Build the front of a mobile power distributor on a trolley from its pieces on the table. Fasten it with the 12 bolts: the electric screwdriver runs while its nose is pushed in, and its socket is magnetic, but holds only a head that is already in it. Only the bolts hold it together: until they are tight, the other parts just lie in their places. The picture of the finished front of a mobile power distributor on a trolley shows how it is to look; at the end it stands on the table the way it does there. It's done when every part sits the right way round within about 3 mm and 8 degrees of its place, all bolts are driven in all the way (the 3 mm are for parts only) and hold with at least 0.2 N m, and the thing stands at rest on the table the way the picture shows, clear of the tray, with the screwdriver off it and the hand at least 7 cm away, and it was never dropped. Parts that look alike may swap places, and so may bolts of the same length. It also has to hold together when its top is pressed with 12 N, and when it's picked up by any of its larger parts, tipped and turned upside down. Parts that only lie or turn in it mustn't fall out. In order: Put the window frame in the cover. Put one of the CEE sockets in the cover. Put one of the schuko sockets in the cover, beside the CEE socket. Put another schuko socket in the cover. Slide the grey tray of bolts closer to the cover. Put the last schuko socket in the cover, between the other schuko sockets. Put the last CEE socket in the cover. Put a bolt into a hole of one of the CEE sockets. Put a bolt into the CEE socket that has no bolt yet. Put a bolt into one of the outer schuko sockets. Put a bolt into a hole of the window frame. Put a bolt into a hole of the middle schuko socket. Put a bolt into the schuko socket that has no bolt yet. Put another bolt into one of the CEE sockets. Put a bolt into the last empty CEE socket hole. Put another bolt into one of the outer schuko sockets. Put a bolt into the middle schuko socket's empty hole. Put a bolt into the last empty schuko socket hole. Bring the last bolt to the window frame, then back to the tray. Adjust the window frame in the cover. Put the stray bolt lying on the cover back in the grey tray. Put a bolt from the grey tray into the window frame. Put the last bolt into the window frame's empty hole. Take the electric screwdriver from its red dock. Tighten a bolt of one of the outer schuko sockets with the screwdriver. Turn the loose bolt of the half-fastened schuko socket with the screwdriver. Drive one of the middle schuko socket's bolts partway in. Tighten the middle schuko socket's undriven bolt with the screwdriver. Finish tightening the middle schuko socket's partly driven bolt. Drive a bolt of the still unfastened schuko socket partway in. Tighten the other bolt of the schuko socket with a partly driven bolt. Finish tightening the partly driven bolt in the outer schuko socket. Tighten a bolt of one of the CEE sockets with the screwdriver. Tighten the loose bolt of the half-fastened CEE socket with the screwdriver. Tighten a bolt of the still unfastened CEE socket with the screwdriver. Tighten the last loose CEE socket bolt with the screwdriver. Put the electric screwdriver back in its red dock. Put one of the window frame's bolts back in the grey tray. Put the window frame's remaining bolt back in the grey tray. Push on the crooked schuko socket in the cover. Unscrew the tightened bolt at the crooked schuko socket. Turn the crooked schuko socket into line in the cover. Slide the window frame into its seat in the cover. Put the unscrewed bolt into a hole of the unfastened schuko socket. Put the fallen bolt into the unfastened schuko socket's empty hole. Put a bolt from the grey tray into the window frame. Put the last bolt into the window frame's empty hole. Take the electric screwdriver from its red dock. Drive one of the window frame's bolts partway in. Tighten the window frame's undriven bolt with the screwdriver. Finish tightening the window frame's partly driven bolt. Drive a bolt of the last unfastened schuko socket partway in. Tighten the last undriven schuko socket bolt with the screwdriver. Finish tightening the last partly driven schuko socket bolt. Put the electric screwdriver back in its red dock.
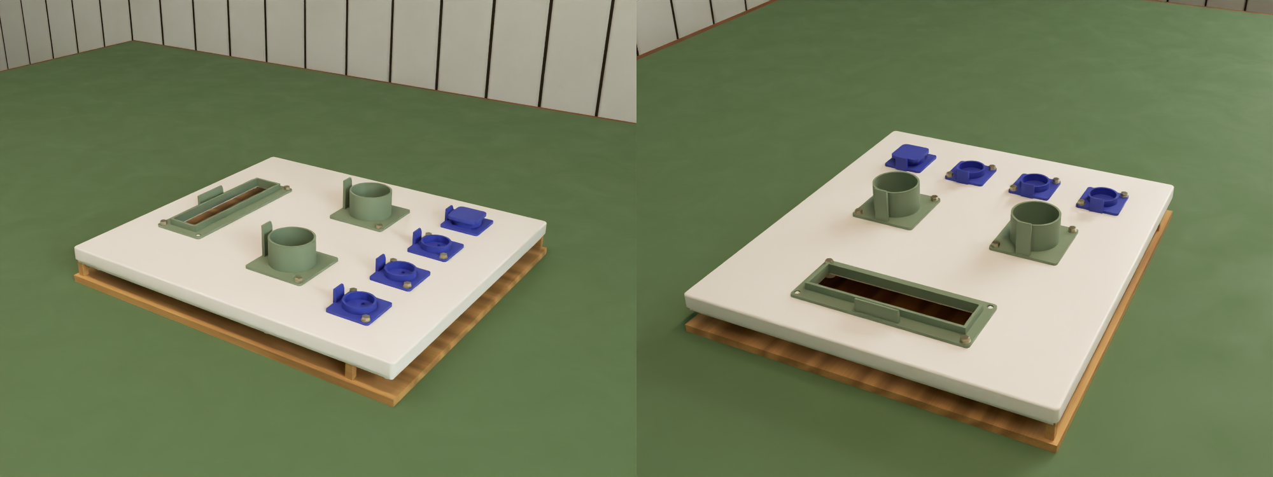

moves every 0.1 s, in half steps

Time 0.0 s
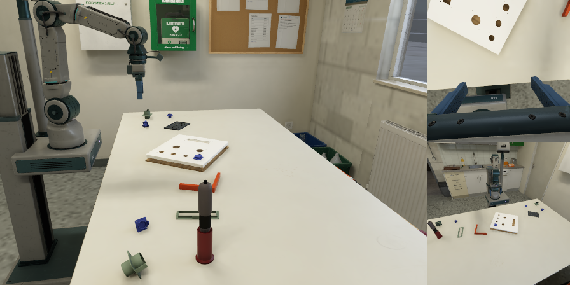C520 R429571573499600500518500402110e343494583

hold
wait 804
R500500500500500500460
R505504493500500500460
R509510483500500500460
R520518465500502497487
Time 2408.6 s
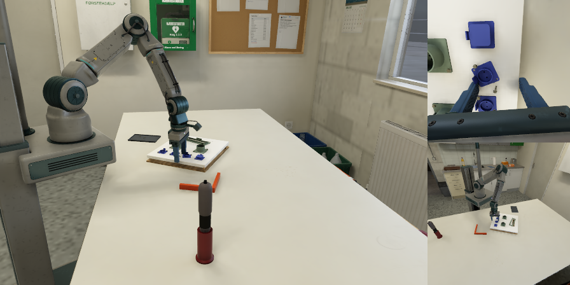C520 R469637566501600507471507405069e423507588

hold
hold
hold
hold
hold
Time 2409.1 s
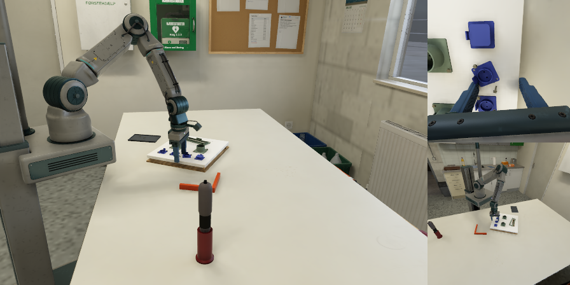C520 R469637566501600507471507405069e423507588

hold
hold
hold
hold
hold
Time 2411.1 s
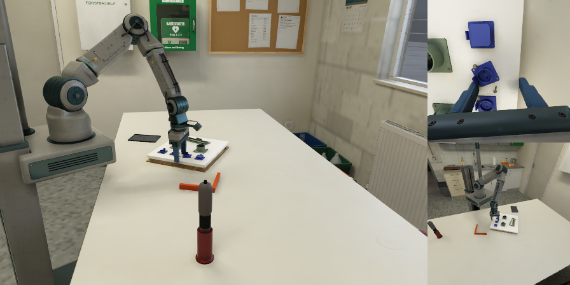C520 R469637566501600507471507405069e423507588

hold
hold
hold
hold
hold
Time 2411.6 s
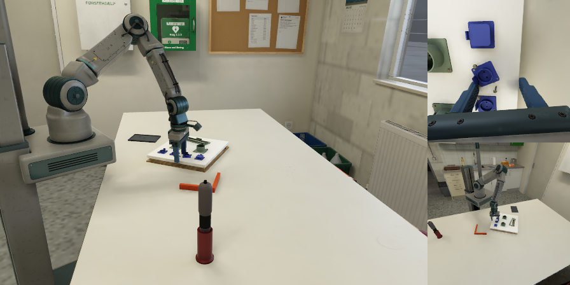C520 R469637566501600507471507405069e423507588

hold
hold
hold
hold
hold
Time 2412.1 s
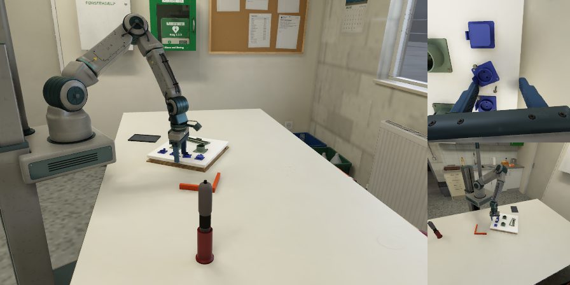C520 R469637566501600507471507405069e423507588

hold
hold
hold
hold
hold
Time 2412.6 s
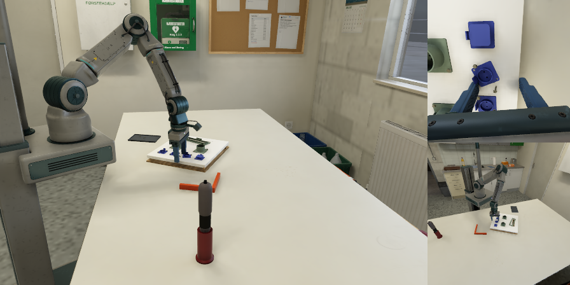C520 R469637566501600507471507405069e423507588

hold
hold
hold
hold
hold
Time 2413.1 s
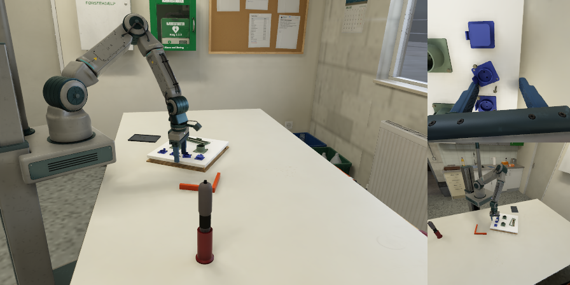C520 R469637566501600507471507405069e423507588

hold
hold
hold
hold
hold
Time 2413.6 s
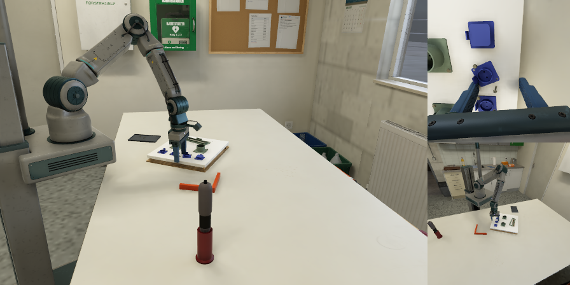C520 R469637566501600507471507405069e423507588

hold
hold
hold
hold
hold
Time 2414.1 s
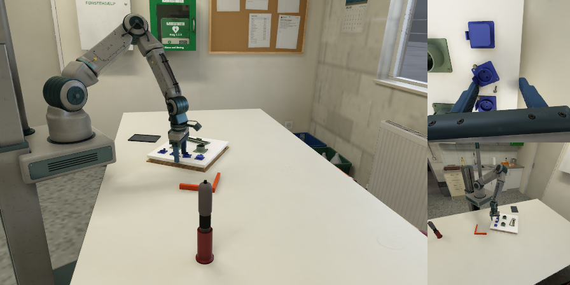C520 R469637566501600507471507405069e423507588

hold
hold
hold
hold
hold
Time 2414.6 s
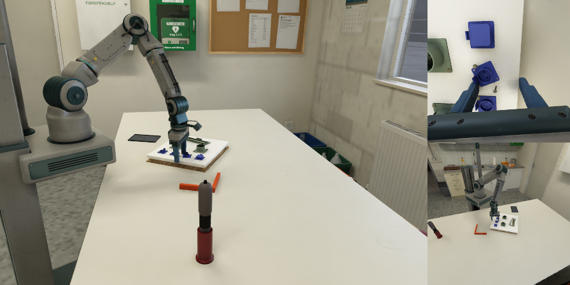C520 R469637566501600507471507405069e423507588

hold
hold
hold
hold
hold
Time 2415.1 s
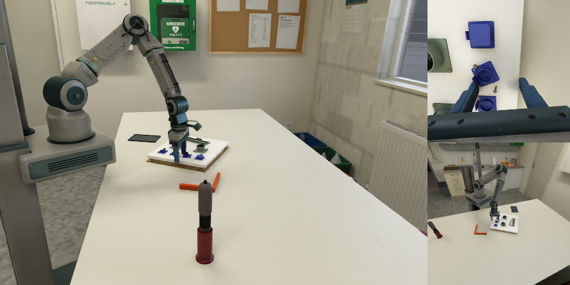C520 R469637566501600507471507405069e423507588

hold
hold
hold
hold
hold
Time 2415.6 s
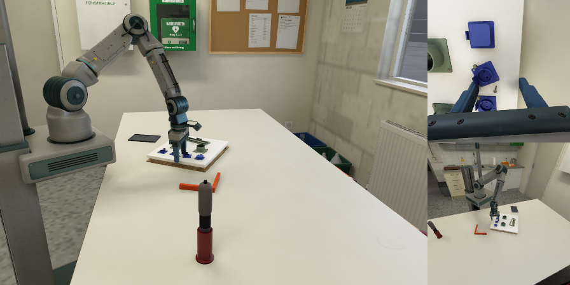C520 R469637566501600507471507405069e423507588

hold
hold
hold
hold
hold
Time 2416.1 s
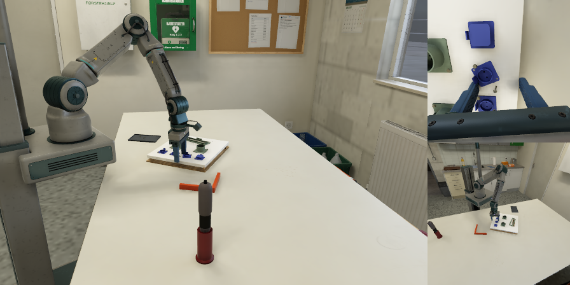C520 R469637566501600507471507405069e423507588

hold
hold
hold
hold
hold
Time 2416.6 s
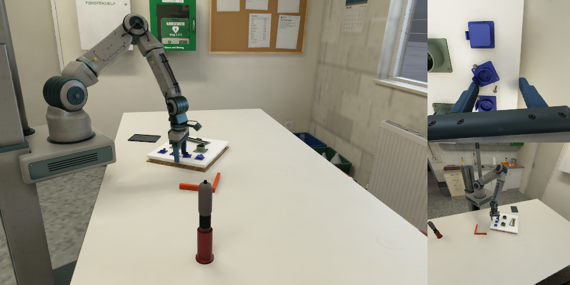C520 R469637566501600507471507405069e423507588

hold
hold
hold
hold
hold
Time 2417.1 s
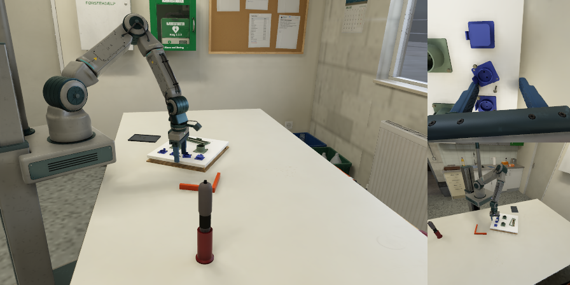C520 R469637566501600507471507405069e423507588

hold
hold
hold
hold
hold
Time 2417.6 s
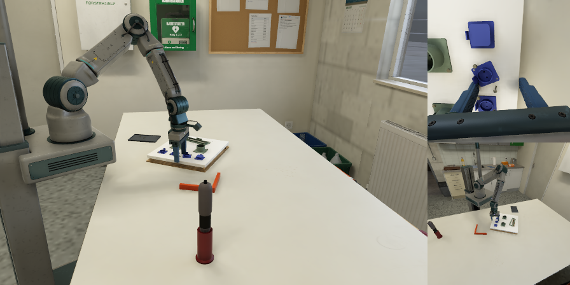C520 R469637566501600507471507405069e423507588

hold
hold
hold
hold
hold
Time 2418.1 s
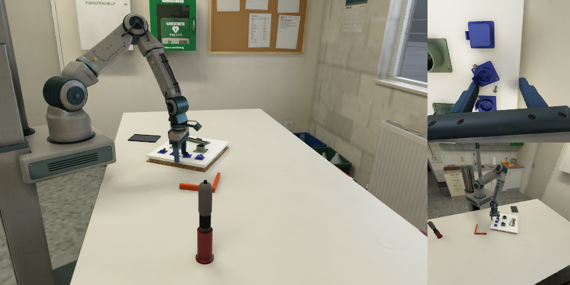C520 R469637566501600507471507405069e423507588

hold
hold
hold
hold
hold
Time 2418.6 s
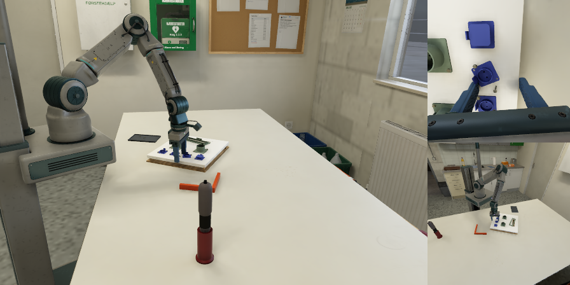C520 R469637566501600507471507405069e423507588

hold
hold
hold
hold
hold
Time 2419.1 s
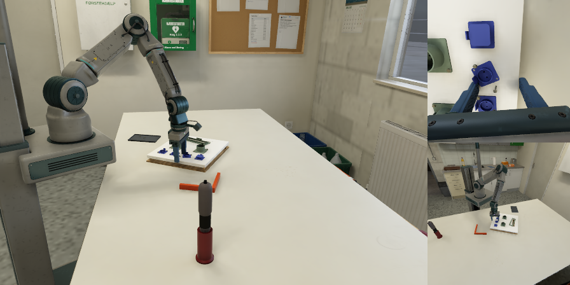C520 R469637566501600507471507405069e423507588

hold
hold
hold
hold
R501502501501500499507
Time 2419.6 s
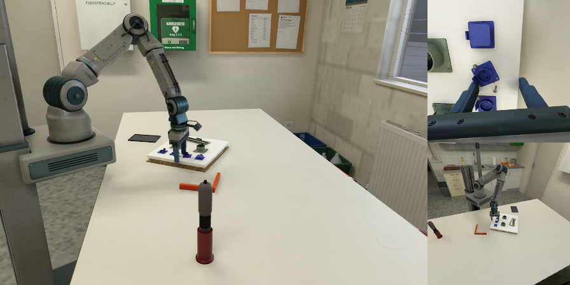C520 R469637566501600507471507405069e423507588

hold
hold
hold
hold
hold
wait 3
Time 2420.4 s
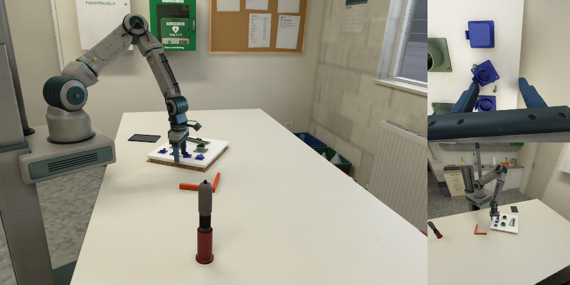C520 R469637566501600507472507404068e423507588

hold
hold
hold
hold
hold
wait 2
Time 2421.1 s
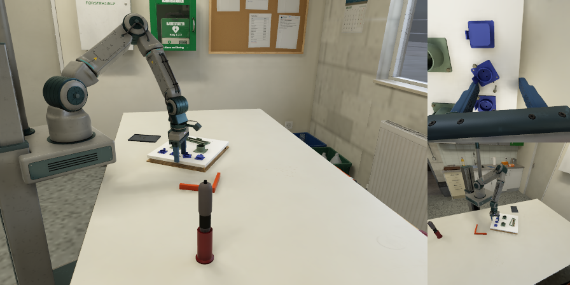C520 R469637566501600507472507404068e423507588

hold
hold
hold
hold
hold
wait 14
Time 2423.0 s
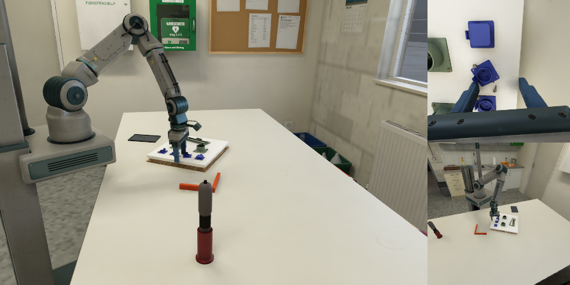C520 R469637566501600507472507404068e423507588

hold
hold
hold
hold
hold
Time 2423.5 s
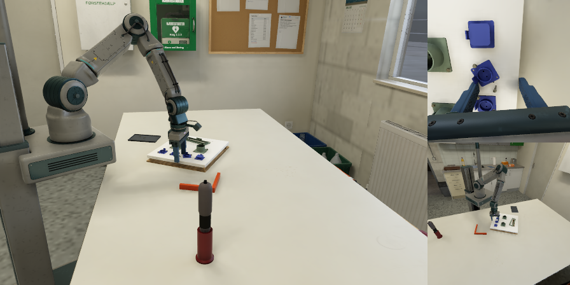C520 R469637566501600507472507404068e423507588

hold
hold
hold
hold
hold
hold
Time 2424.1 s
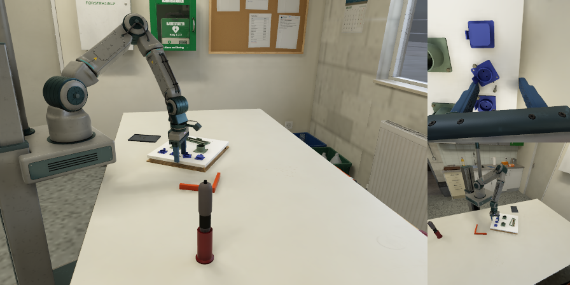C520 R469637566501600507472507404068e423507588

hold
hold
hold
hold
hold
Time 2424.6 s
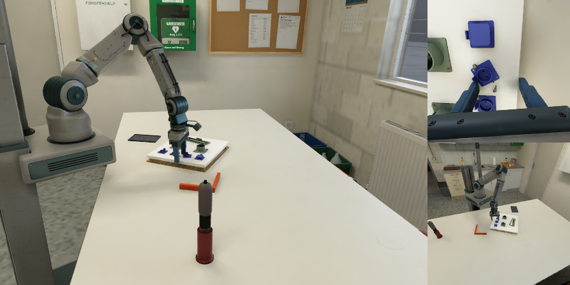C520 R469637566501600507472507404068e423507588

hold
hold
hold
hold
hold
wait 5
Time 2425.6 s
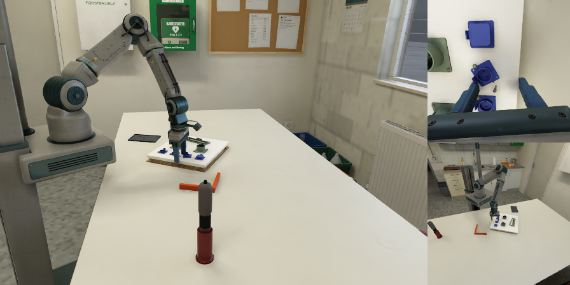C520 R469637566501600507472507404068e423507588

hold
hold
hold
hold
hold
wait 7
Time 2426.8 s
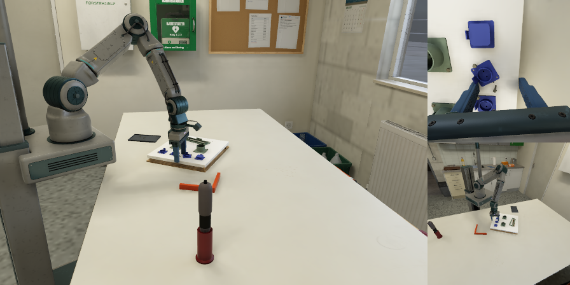C520 R469637566501600507472507404068e423507588

hold
hold
hold
hold
hold
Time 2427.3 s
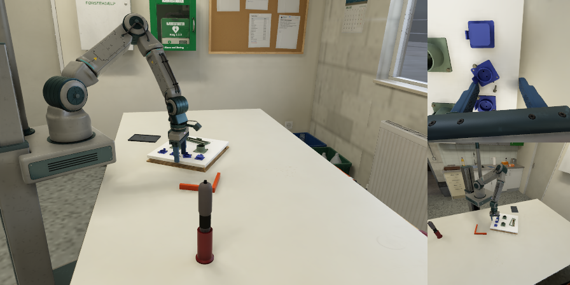C520 R469637566501600507472507404068e423507588

hold
hold
hold
hold
hold
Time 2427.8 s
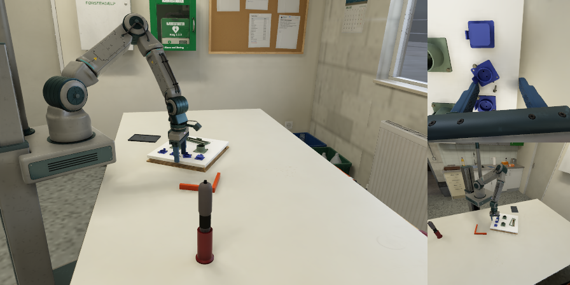C520 R469637566501600507472507404068e423507588

hold
hold
hold
hold
hold
